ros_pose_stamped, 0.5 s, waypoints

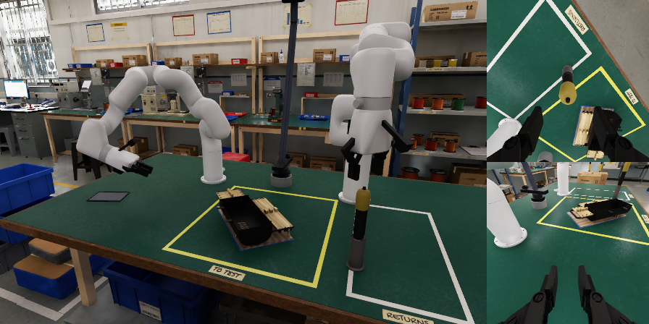R 367 -482 135, -28 86 -42, 95 31 0, 30. L 523 354 284, 2 1 -100, 74 -67 1, 70. Camera 1280 342 530, -88 -37 -30, -38 92 -2
right_pose: {position: {x: 0.3668, y: -0.4816, z: 0.1347}, orientation: {x: -0.496, y: -0.682, z: -0.317, w: 0.435}}
right_gripper: {position: 0.0300}
left_pose: {position: {x: 0.5231, y: 0.3543, z: 0.2838}, orientation: {x: 0.913, y: 0.407, z: 0.010, w: 0.001}}
left_gripper: {position: 0.0704}

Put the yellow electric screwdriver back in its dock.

right_pose: {position: {x: 0.3668, y: -0.4816, z: 0.1348}, orientation: {x: -0.502, y: -0.681, z: -0.316, w: 0.430}}
left_pose: {position: {x: 0.5231, y: 0.3543, z: 0.2928}, orientation: {x: 0.914, y: 0.406, z: 0.007, w: 0.003}}
